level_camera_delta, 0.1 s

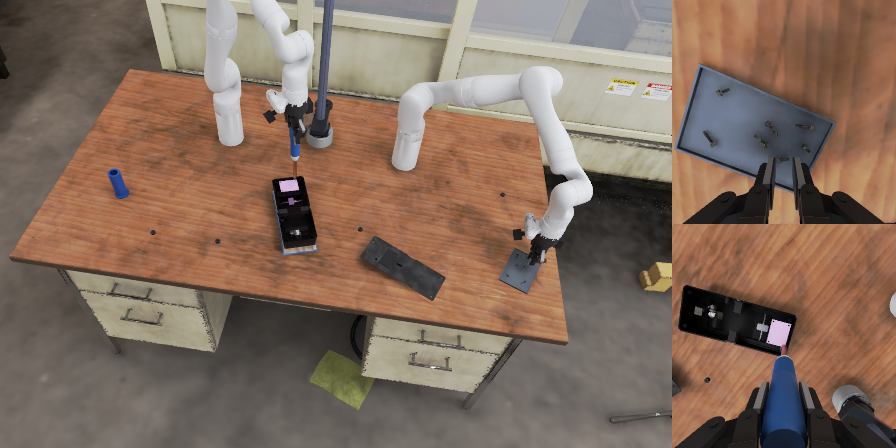R -67 1119 1226, 0 100 0, -45 0 89, 30. L 705 1349 950, 0 100 0, 16 0 99, 17. Camera 2151, 4 79 62, 100 -5 0

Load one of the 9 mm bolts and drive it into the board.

R500502499501500501490 L500500500
